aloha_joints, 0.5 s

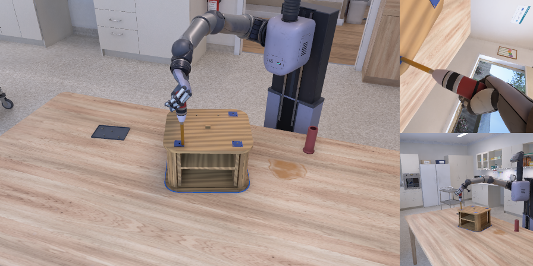R joints 112 5 52 41 -26 -28 -92, 745 35 355, 78 -6 -63, 8 100 0, 0, tips 15 43 100, 17 47 106, 4 36 100, -11 40 102. Torso joints 782. Base. Camera 1387 764 912, -60 -57 -56, -69 72 1
[1.946, 0.095, 0.912, 0.720, -0.453, -0.492, -1.602, 0.00, 0.015, 0.043, 0.100, 0.017, 0.047, 0.106, 0.004, 0.036, 0.100, -0.011, 0.040, 0.102, 0.782, 0.000, 0.000, 0.000]

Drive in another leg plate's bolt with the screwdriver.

[1.967, 0.126, 0.896, 0.799, -0.460, -0.447, -1.588, 0.00, 0.023, 0.067, 0.084, 0.016, 0.017, 0.089, 0.004, 0.036, 0.099, -0.011, 0.040, 0.102, 0.782, 0.000, 0.000, 0.000]
